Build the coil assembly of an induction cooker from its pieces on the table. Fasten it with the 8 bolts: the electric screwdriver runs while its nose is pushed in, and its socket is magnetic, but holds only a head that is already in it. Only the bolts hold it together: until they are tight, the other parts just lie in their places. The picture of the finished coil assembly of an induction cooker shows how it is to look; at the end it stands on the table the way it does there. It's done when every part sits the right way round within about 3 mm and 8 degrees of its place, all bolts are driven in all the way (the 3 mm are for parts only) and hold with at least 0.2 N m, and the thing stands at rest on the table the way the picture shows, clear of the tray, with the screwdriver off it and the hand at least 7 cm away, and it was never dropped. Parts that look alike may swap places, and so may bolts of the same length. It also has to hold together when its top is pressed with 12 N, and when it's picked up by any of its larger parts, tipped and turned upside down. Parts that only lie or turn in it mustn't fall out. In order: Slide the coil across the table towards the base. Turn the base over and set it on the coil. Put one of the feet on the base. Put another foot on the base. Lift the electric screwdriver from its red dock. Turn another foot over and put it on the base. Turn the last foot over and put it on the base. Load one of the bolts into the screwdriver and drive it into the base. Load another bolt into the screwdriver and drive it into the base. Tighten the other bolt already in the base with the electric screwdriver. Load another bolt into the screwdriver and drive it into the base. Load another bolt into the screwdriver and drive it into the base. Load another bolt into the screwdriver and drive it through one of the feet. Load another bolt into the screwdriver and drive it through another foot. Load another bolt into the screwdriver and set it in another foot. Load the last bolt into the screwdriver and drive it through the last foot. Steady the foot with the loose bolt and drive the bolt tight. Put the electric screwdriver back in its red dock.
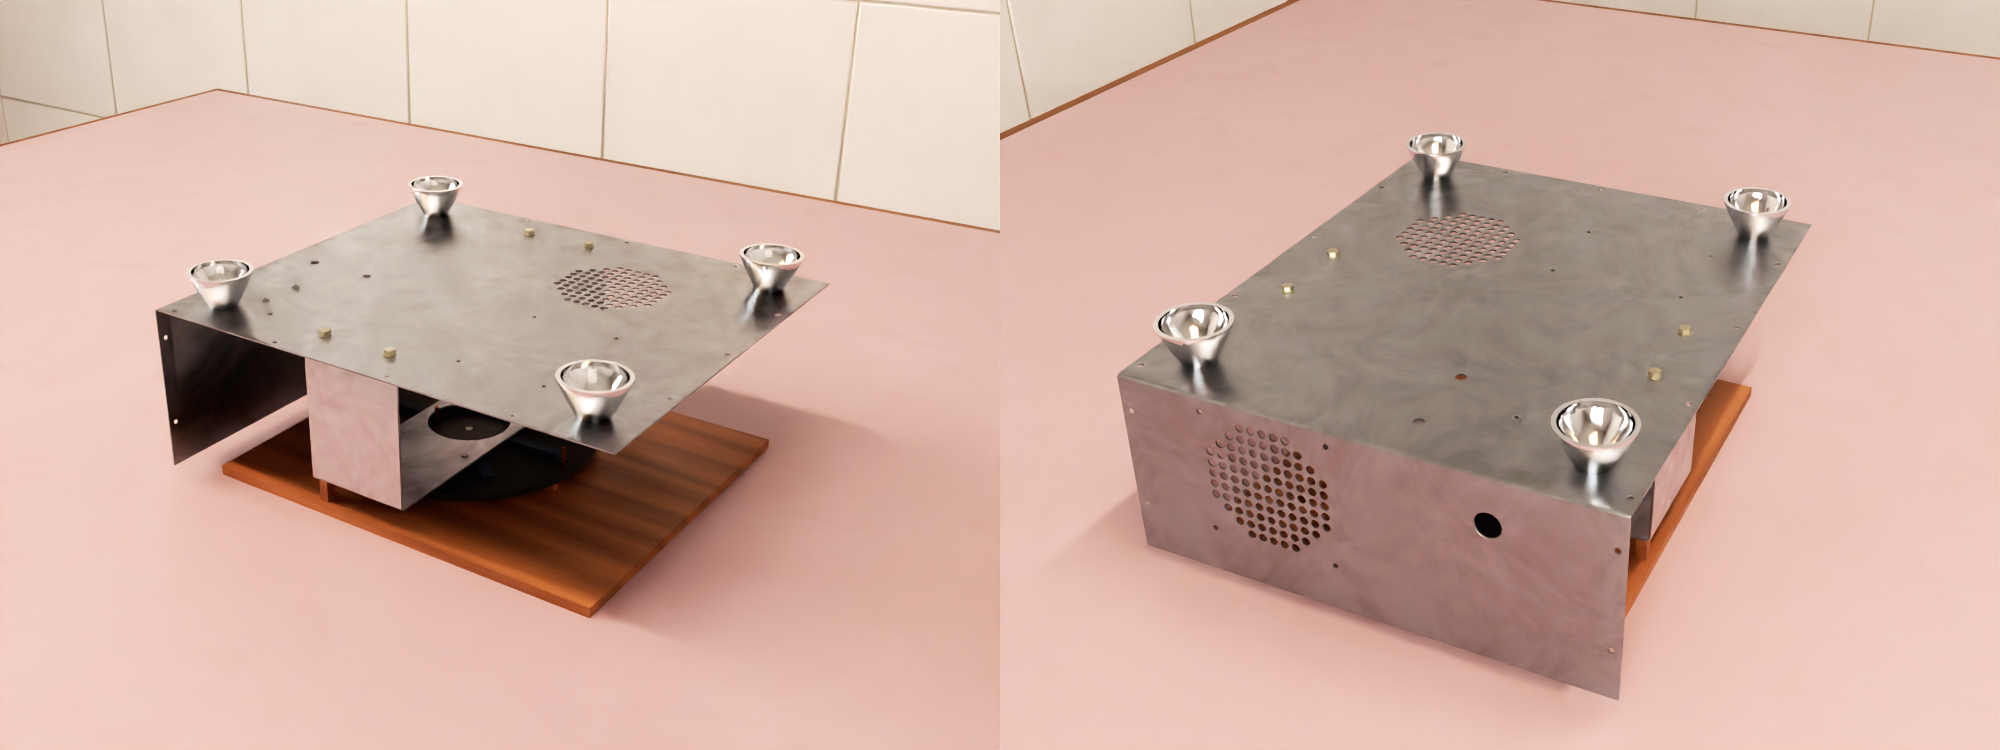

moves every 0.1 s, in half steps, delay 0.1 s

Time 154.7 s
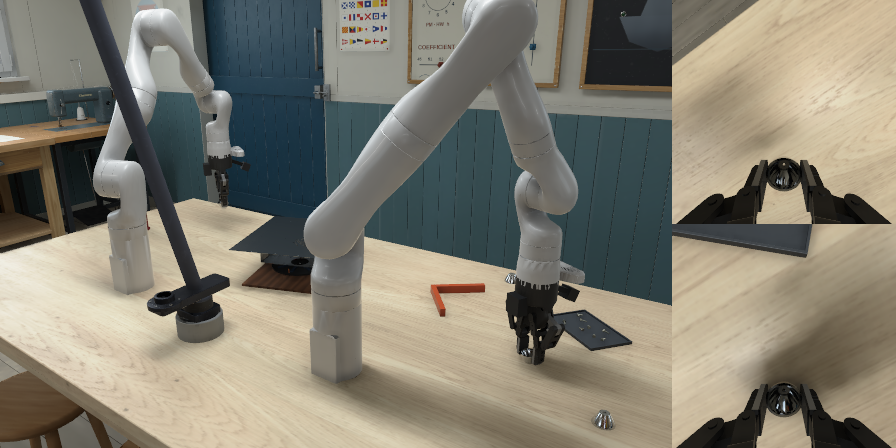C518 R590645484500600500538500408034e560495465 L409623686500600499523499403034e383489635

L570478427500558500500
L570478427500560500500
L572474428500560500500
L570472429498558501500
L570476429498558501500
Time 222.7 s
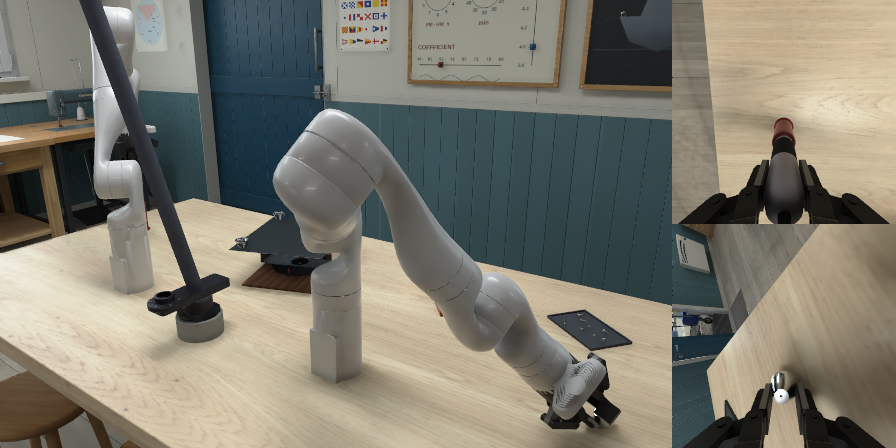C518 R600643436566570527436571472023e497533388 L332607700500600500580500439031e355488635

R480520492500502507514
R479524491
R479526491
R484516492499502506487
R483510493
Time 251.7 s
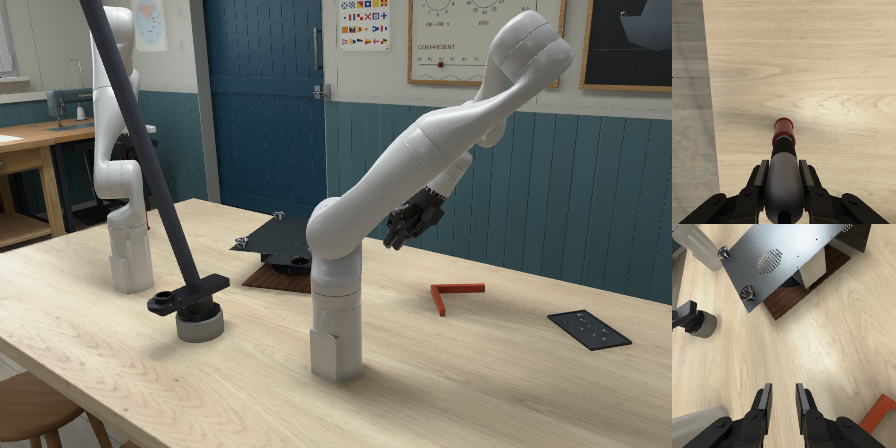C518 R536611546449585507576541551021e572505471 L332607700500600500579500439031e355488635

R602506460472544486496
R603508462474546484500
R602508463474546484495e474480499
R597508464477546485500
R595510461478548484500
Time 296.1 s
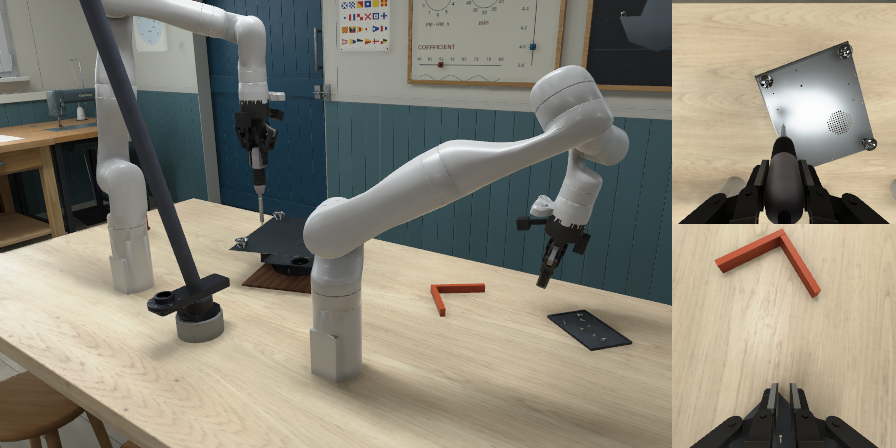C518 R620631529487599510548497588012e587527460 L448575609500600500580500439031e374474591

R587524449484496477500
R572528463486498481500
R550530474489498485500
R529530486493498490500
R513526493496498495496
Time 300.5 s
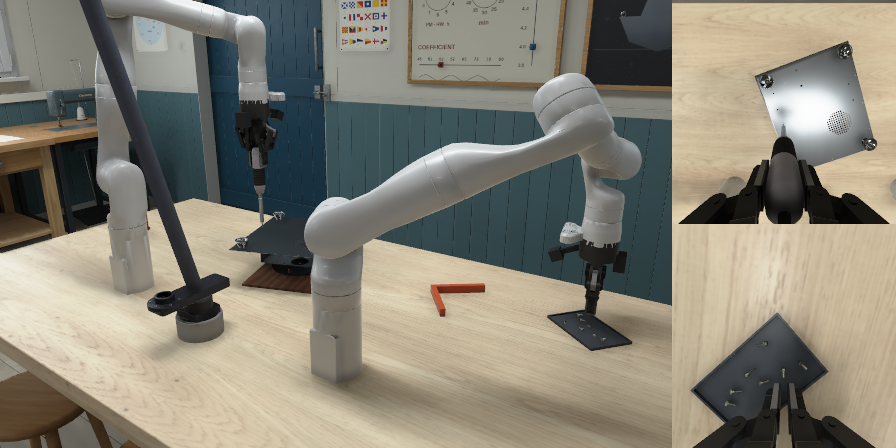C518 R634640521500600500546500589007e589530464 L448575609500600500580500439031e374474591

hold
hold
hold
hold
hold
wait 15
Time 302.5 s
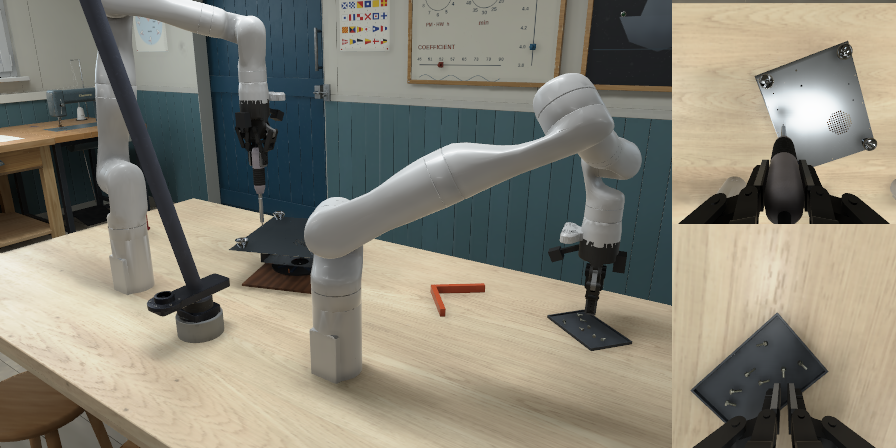C518 R634640521500600500546500589007e589530464 L448575609500600500580500439031e374474591

hold
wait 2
L500500500
R500504500 L500502500
R497510500 L498506501
R497518500500498500500 L498510501
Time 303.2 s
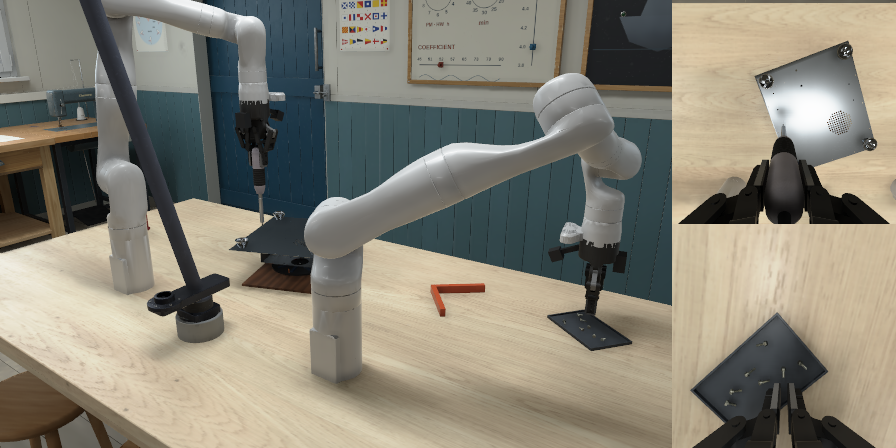C518 R634640521500600500546500589007e589530464 L448575609500600500580500439031e374474591

R498520501500496500500 L498512501
R498520501 L499510498
R498518501 L499506498
R500514500 L498504501
R500508500 L500502503
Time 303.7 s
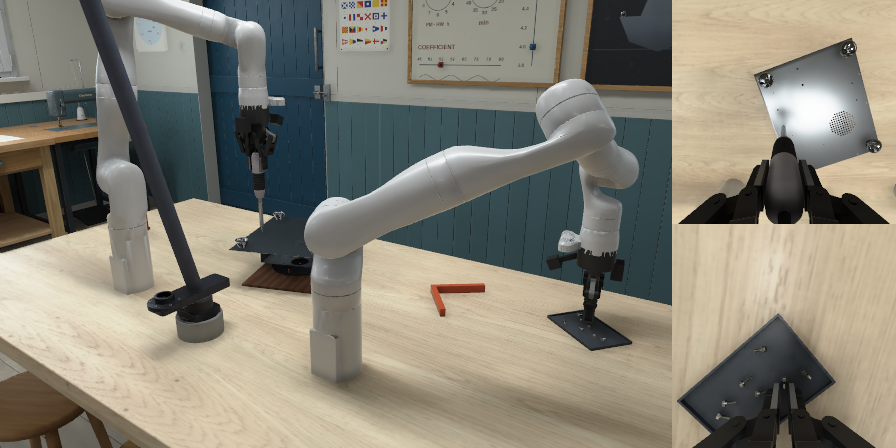C518 R634646521500600500544500590007e591532464 L447578609500600500580500439031e374474591

L498502501
L499500498
L499500496
R500502500500500500495 L502498496
L503498500
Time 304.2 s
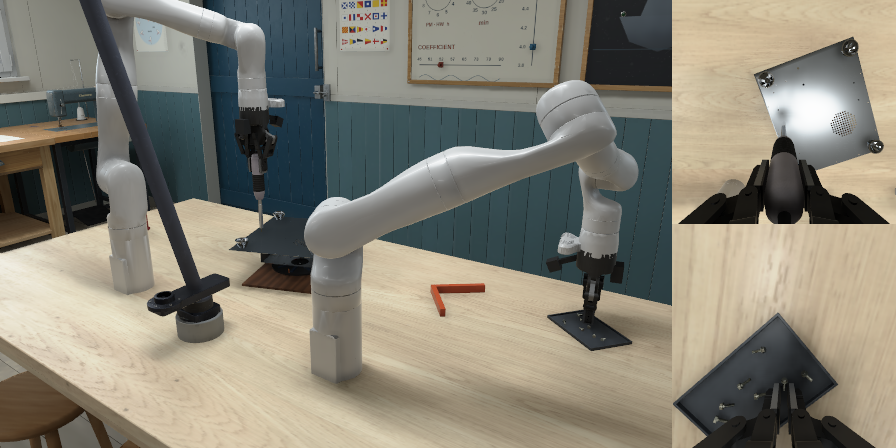C518 R634646521500600500544500590007e591532464 L447579608500600500580500440031e374474591

L504498505
R500502500500500500494 L501500504
L497500502
L497500500
L498500497
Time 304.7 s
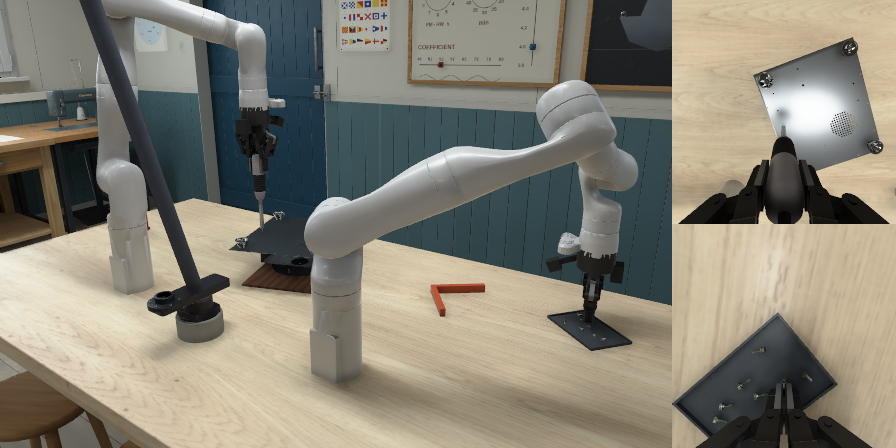C518 R634646521500600500544500590001e591532464 L447579609500600500580500439031e375474592

L499500496
L502500496
L504502499
L504502502
hold
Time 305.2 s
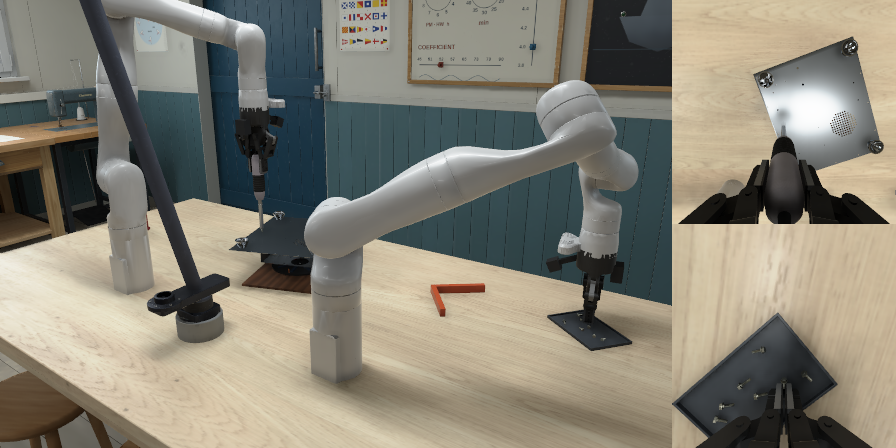C518 R634646521500600500544500590001e591532464 L448579609500600500580500439031e375474592

L498498501
L497500500
hold
L502500499
L503500500
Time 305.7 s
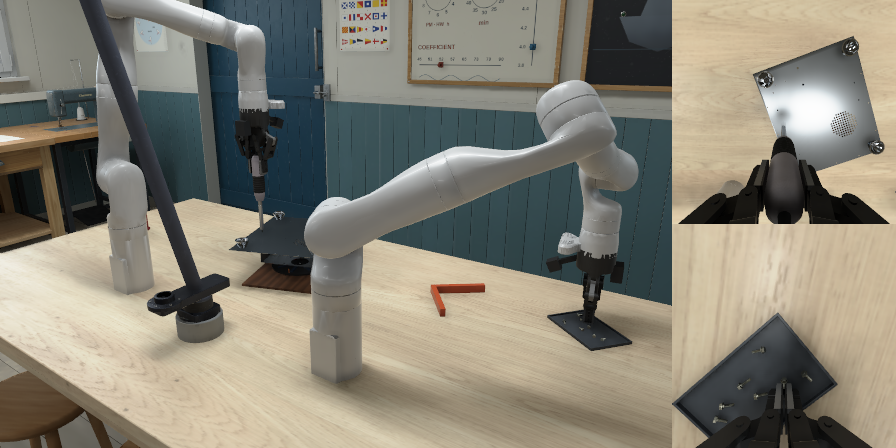C518 R634646521500600500544500590001e591532464 L447580609500600500580500440031e375474592

hold
L498498501
hold
hold
hold
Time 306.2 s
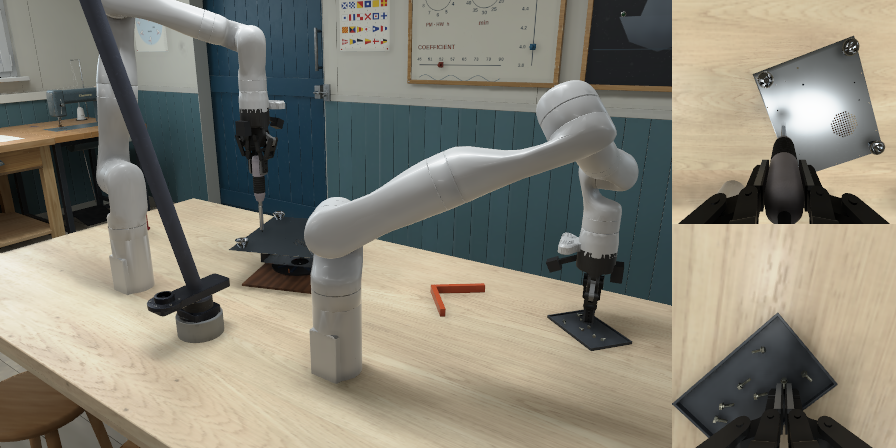C518 R634646521500600500544500590001e591532464 L447580609500600500580500439031e375474592

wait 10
R500500500500500500505
R500494500 L501500502
R497484502e495496494 L500500503
R492470506503500500500 L498500501
R479464512504500505500 L499498498
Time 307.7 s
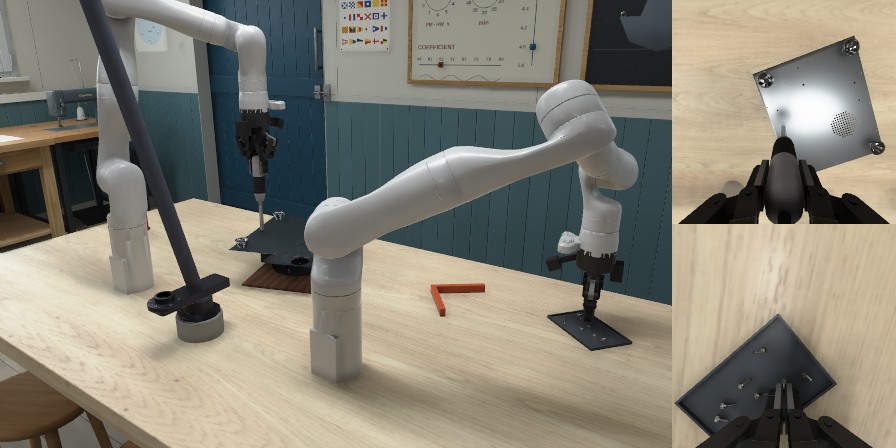C518 R633644522500600500544500590002e590531463 L447580609500600500579500439031e375474592

R462464523507502510500 L501500494
R443466537511502515500 L502500496
R426470541513502518500 L503500500
R415476547515504521500 L502500503
R412478549515504524500 L498500504
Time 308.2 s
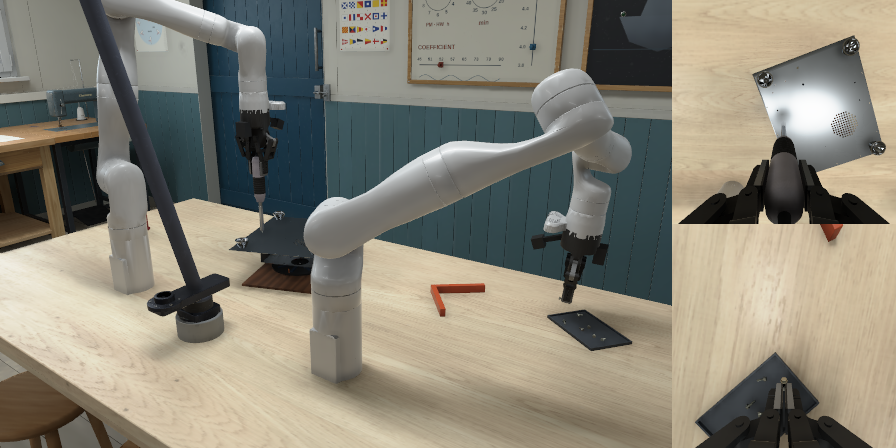C518 R619635530489599509546497589002e587527460 L448580609500600500580500439031e376474592

R412476552518504524500e503512483 L497500502
R408476554518504524500 L496500501
R407478553516504525500 L498500497
R411474555516502525500 L499500496
R413476553518502524500e509524486 L502500496
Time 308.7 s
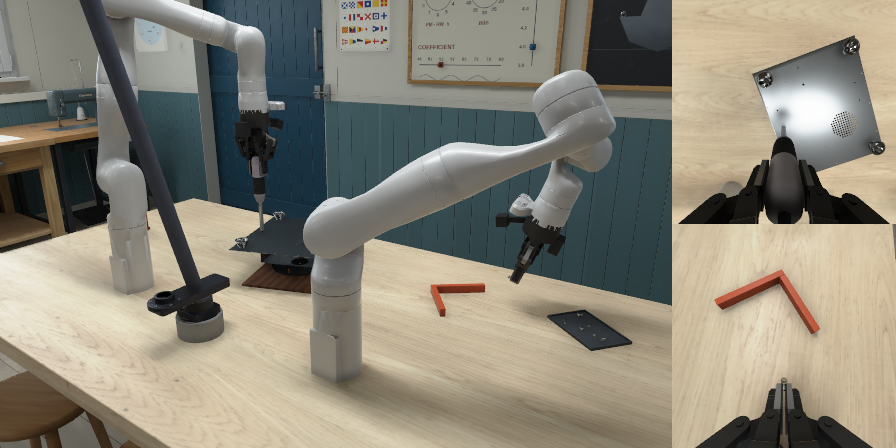C518 R595628544469592523550495586002e588529458 L447581609501600500580500440031e375474592

R412478552518504524500 L503500500
R409478549516504525500 L504502502
R412478552516502525500 L501504502
R412478552515502524500 L500508500
R410476553516504523500 L500510500
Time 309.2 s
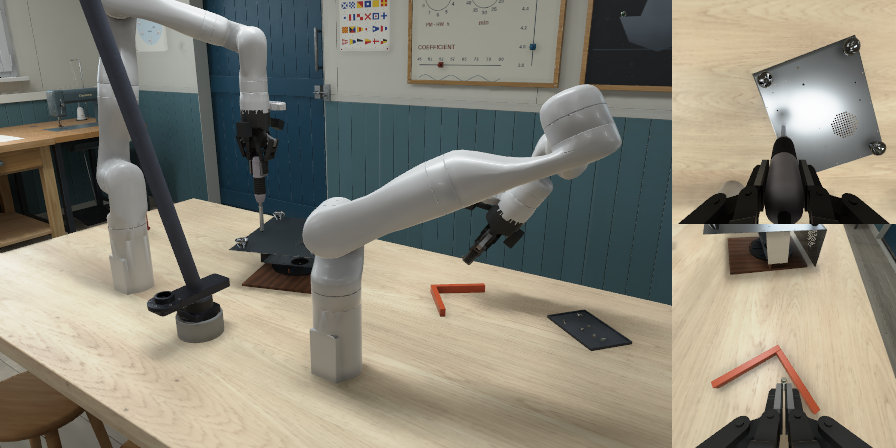C518 R569622559449578538554494584002e590535456 L448581609500600500580500439031e376474592

R412476552518504524500 L500510500
R413476551516502525500e522552499
R413478551516502525500
R413476551515502524500
R413476551516504525500
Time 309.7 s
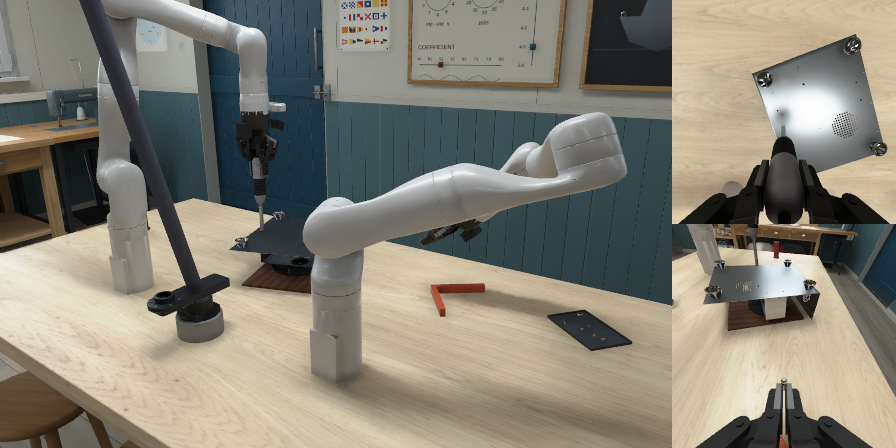C518 R548616571437561547556495582002e595546458 L448581609500600500580500439031e376474593

R410476550516504525500
R410478550515502524500
R412474549515502524500
R412474549515502524500
R415474550515502524500
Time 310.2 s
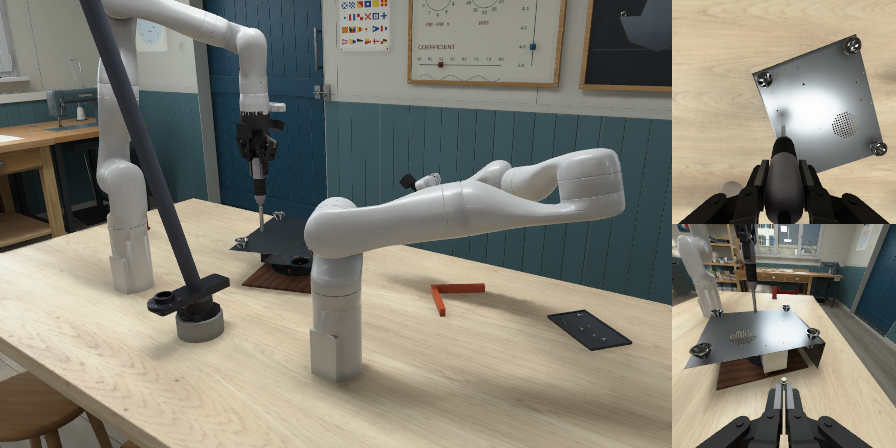C518 R524609584426539555559497581002e601563466 L448581609500600500580500439031e376474593

R416476551516502525500
R415476550515502524500
R417480546514502522500
R422486546511502519500
R435494543508502514500 L500504500
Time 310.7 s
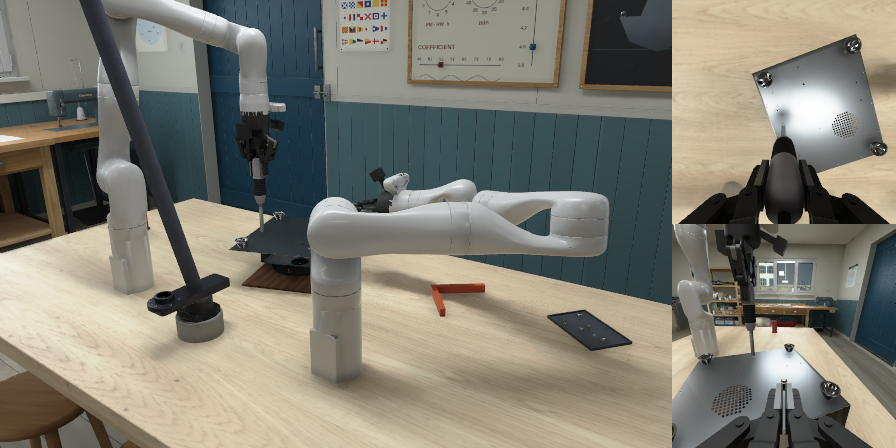C518 R500603598421514559560500580002e603585483 L448581609500600500580500439031e376474593

R449500535504502509500 L498500501
R466504525504502505500 L500498500
R477506516
R488504511
hold
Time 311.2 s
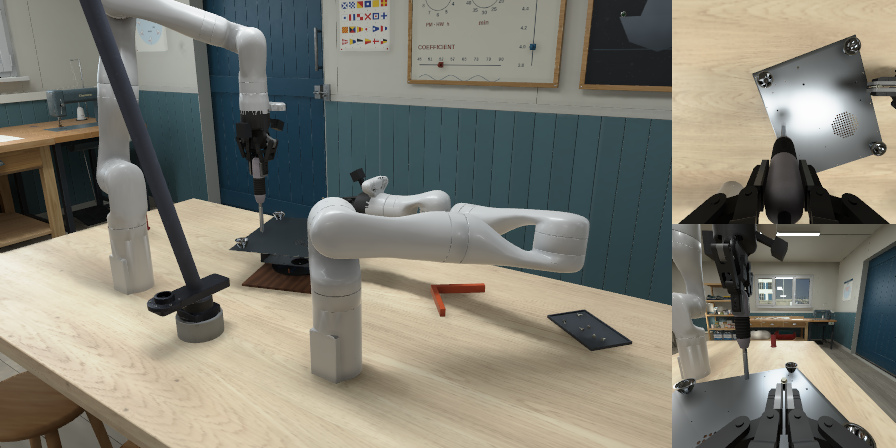C518 R491603604421508560560500580002e602592494 L448581609500600500580500439031e376474592

hold
hold
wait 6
L500500500
L498498501
L498490501
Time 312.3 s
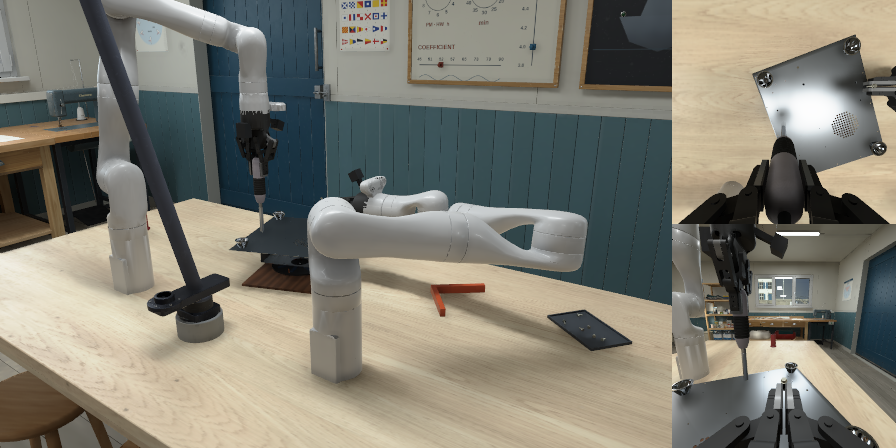C518 R491603605421509560561500580002e602592494 L447581609500600500580500439031e375474592

L500480500
L507464500
L516452495
L530442493
L546436491
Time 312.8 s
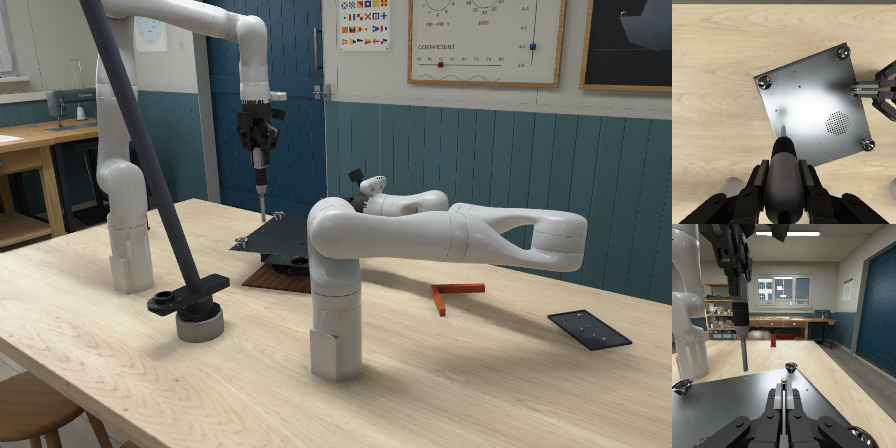C518 R491603605421509560561500580002e602592494 L451571608500600500580500439031e375474592

L562434490
L577436484
L585444480
L588454481
L583466482
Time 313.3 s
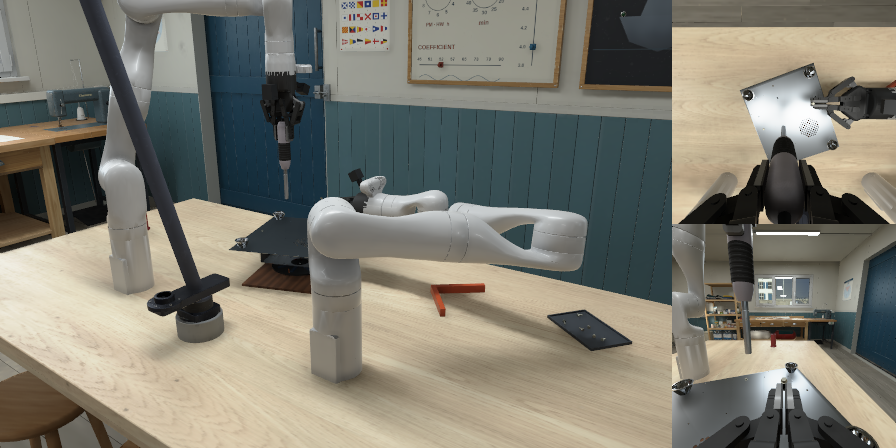C518 R491603605421509560561500580002e602592494 L470555604500600500580500439031e392478600

L572482487e574526523
L557496493
L543504501
L532508504
L520510508
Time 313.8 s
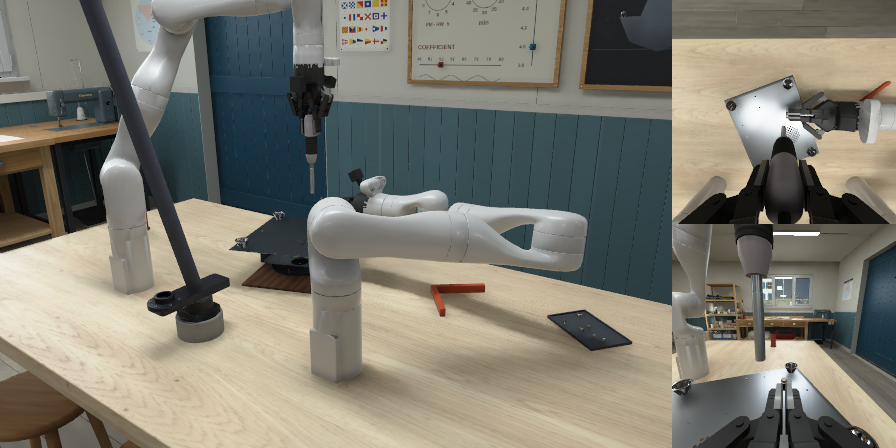C518 R491603605421509560561500580002e602592494 L485554603500600500580500440031e407484604

L514508505
L509506506
hold
L502500503
hold
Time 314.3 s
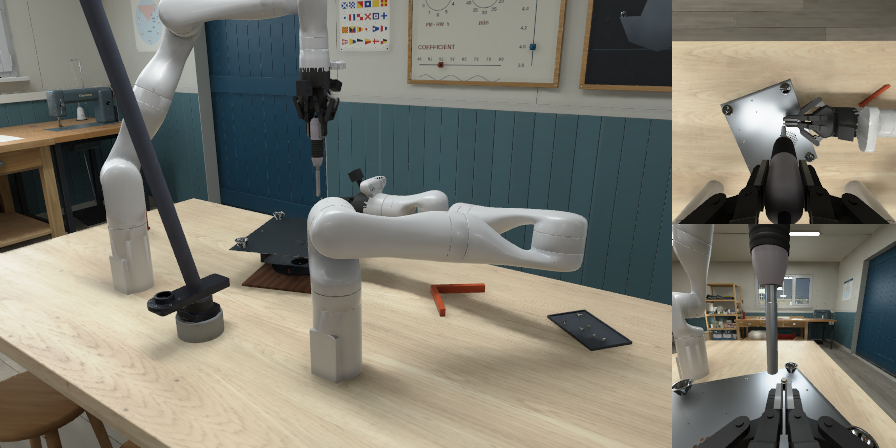C518 R491603605421509560561500580002e602592494 L487556604500600500580500439031e409485605

hold
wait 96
L502498503
L506502505
L509506509
L509506509
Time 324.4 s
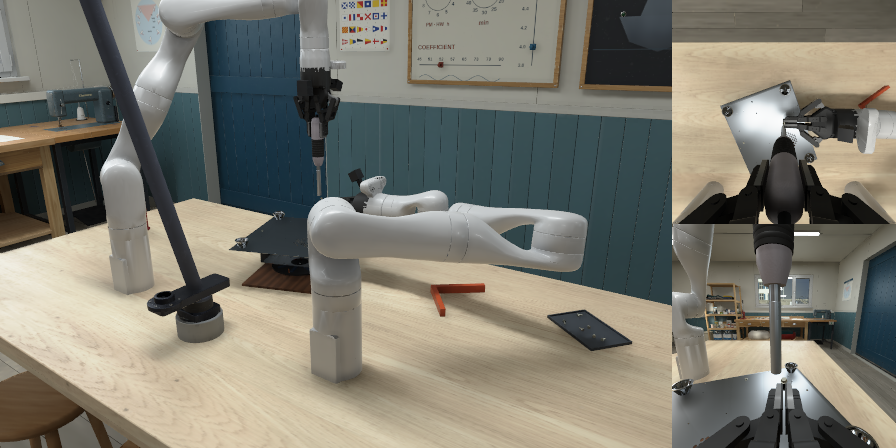C518 R491603605421509560561500580002e602592494 L488556605500600500580500439031e410485605

L505504506
L502504503
L500504500
L500502500
hold
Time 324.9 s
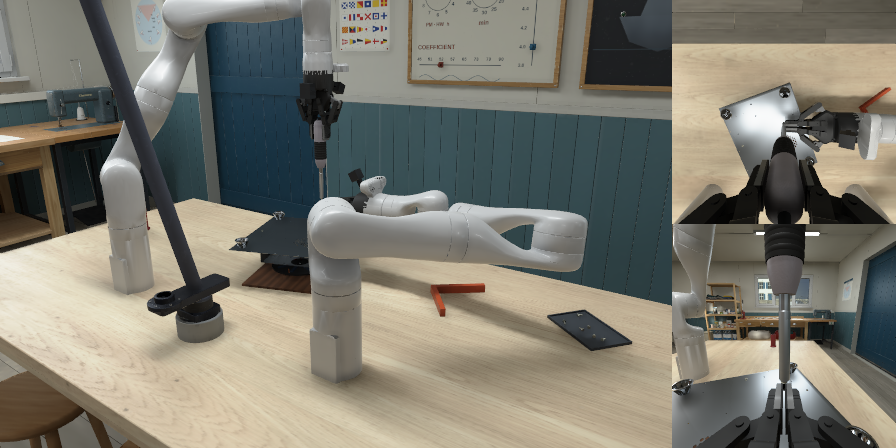C518 R491603605421509560561500580002e602592494 L489558606500600500580500440031e410486606

L500500500
hold
L499500498
hold
L500500500
hold
L501502502
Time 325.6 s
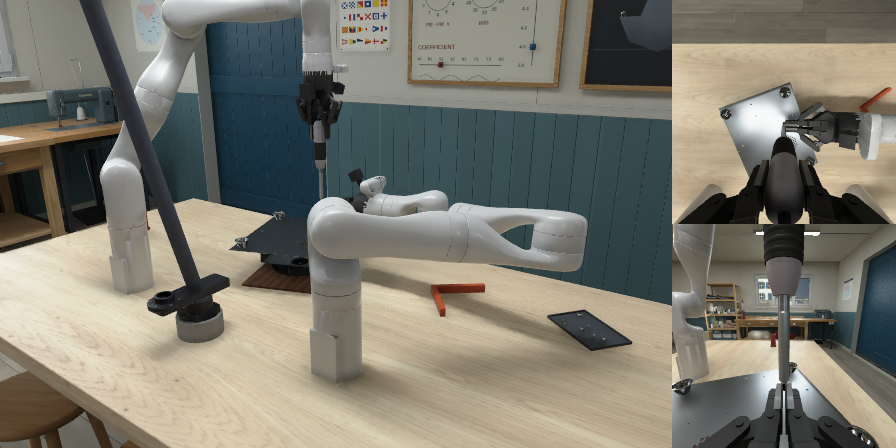C518 R491603605421509560561500580002e602592494 L489558606500600500580500439031e410486606

L500502500
hold
L499504498
L500504497
L500506497
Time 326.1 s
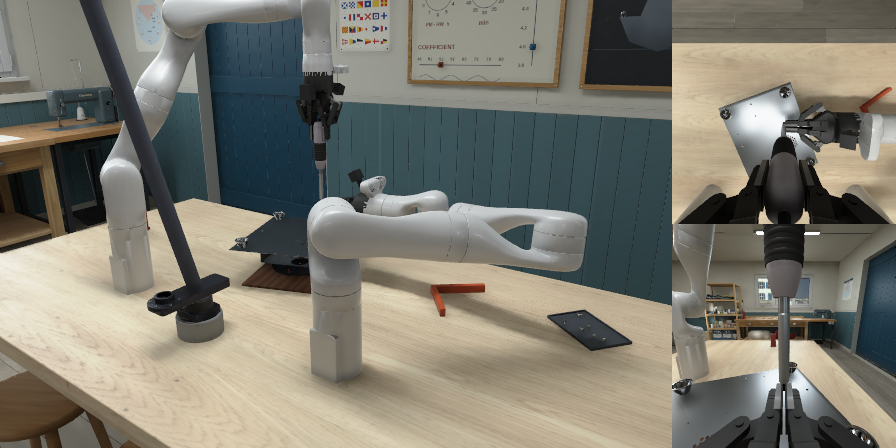C518 R491604605421509560561500580002e602592494 L489559606500600500580500440031e410486605

L502508499
L502510499
hold
hold
hold
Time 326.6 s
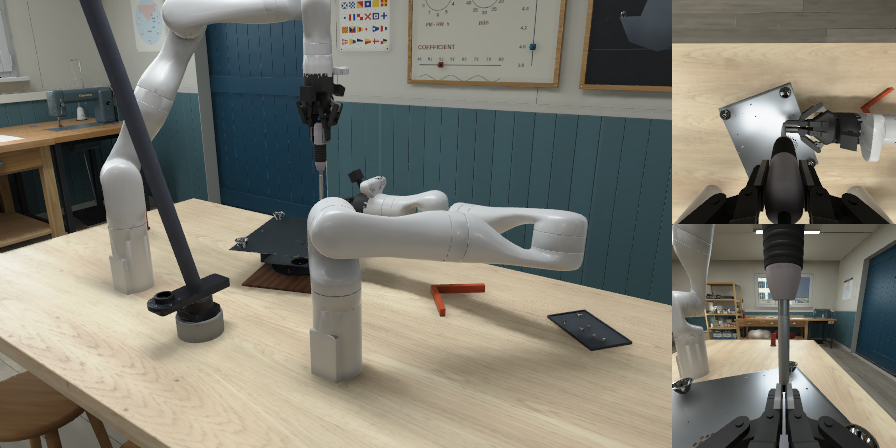C518 R491604605421509560561500580002e602592494 L489559606500600501580501439031e410486605

L502502499
L502500499
hold
L500502500
hold
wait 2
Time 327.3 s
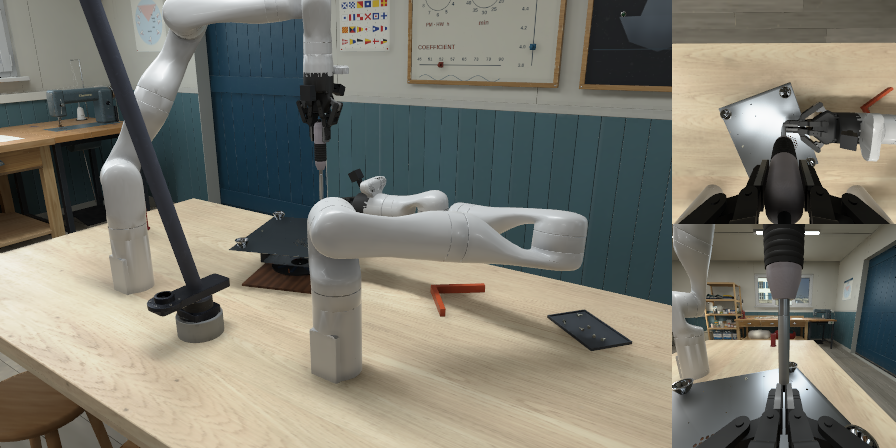C518 R491603605421509560561500580002e602592494 L489559606500600500580500439031e411486605

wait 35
R500498500501500502514
R500498500500500500506
hold
hold
hold
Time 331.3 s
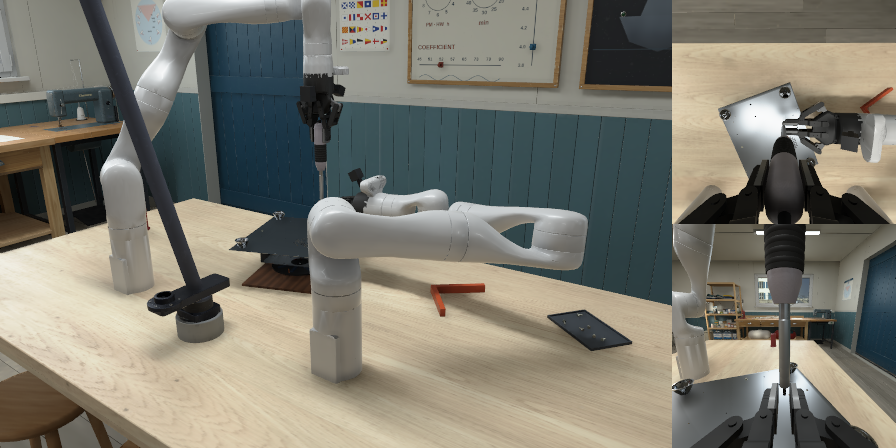C518 R491603605421509560560500580012e602591494 L489560606500600500580500439031e410486606

R500502500
hold
L500484500
L500464500
R505500496 L504466499
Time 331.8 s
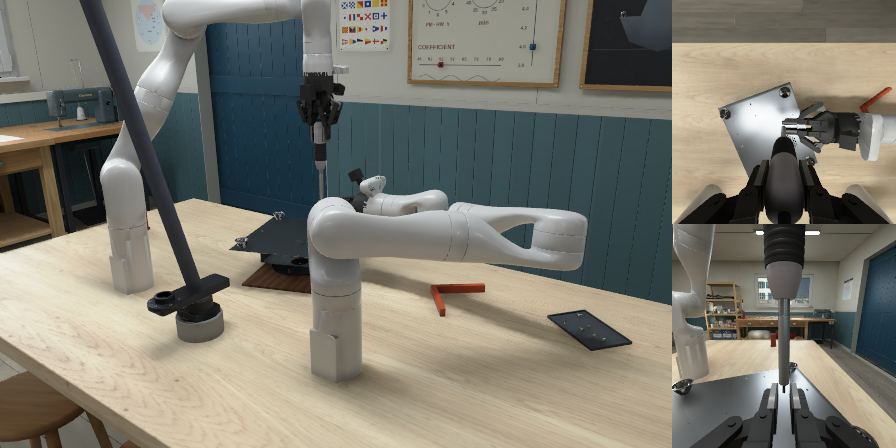C518 R491603605421509560561500580012e602591494 L489556606500600500580500439031e411486605

R513498488 L512490499
R531496478497500502500 L522514499
R546494469488502504500 L529522499
R562498463476504508500 L530526498
R568502453462506513500 L529532499
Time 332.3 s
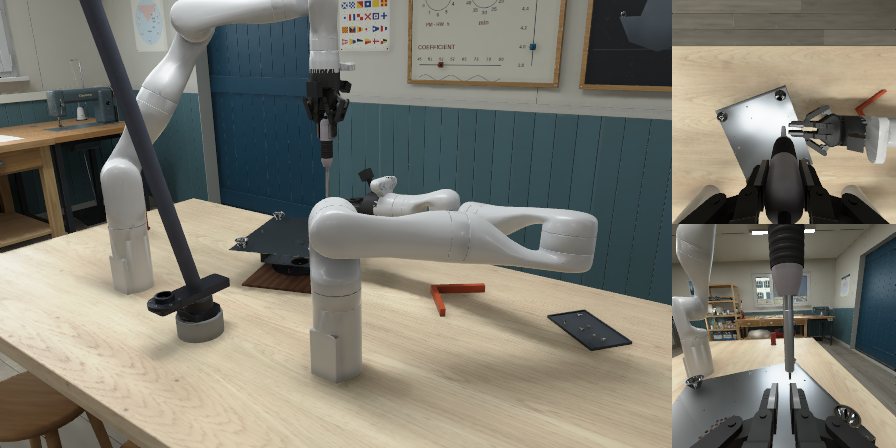C518 R500603598421512561562509578012e603586482 L494559605500600500580500439031e417489606

R573510454449510518500 L521532502
R573514457439512522500 L510530500
R574520459435514523500 L502530499
R574522459434518521500 L499530498
R571520455432520522500 L498528501
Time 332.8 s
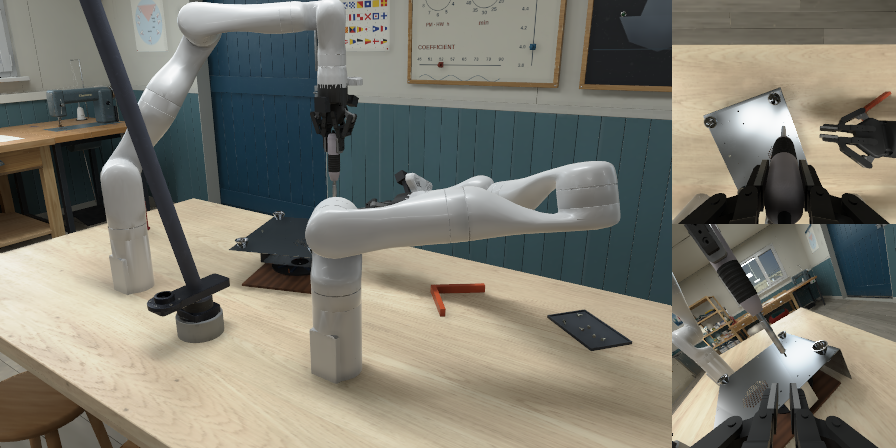C518 R520607586425530559564558551012e600557467 L497568605500600500580500439031e419490606

R571518455432524522500 L500526500
R573518457435526520500 L501524502
R574518456437530519500 L500520500
R575520458437532519500 L501514502
R573520457439534517500 L500510500
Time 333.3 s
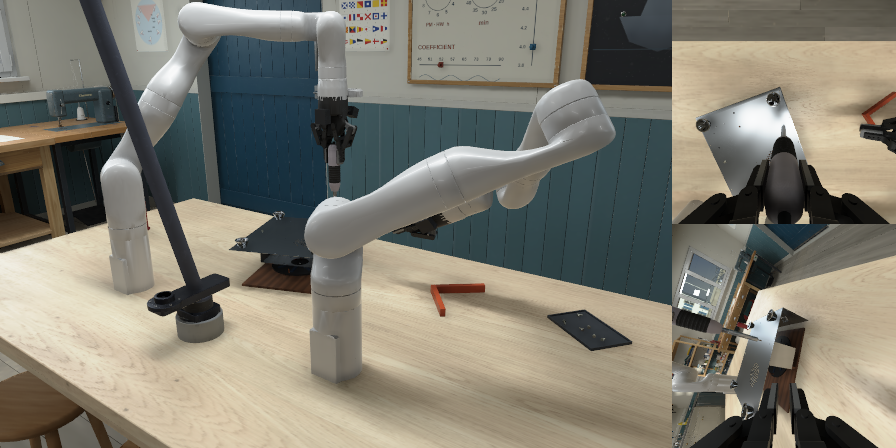C518 R539612574432550554555583491012e588527466 L497574605500600500580500439031e419491607

R571518458440536516500
R571518461443538514500
R569518462445538513500
R566520462448540513500 L500498500
R566518462451542511500
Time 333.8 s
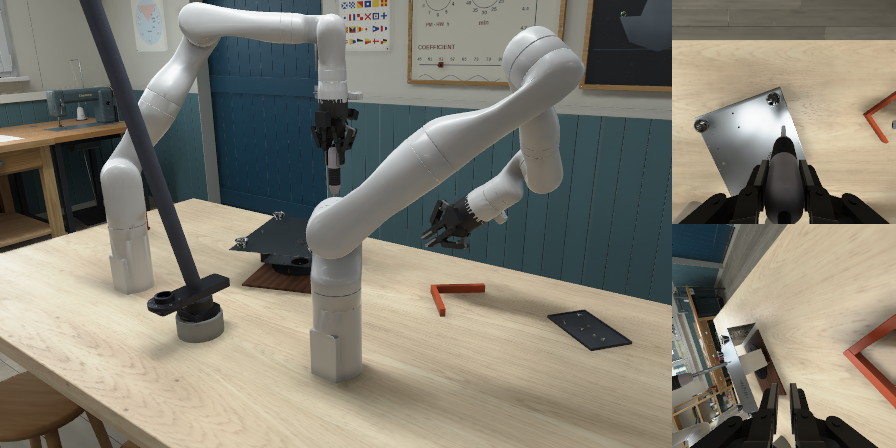C518 R559617561443568546525568431012e577510474 L497575605500600500580500439031e419491607

R566518462453542510500
R565516460453542507500
R565516460455544506500
R565514463458546506500
R562516463459548505500
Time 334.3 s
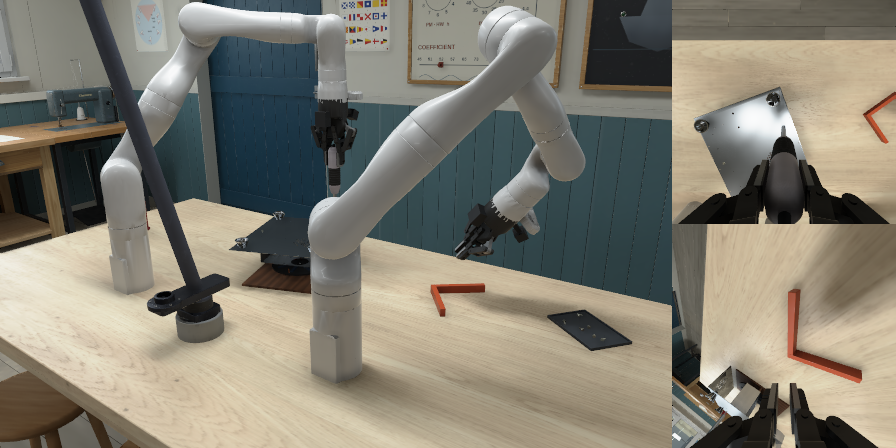C518 R576621551454581537486534407012e571502483 L497575605500600500580500439031e419491607

R561516461461548504500
R562516463462548503500
R563516464465548503500
R563516467467550502500e496498528
R563514464467552499500
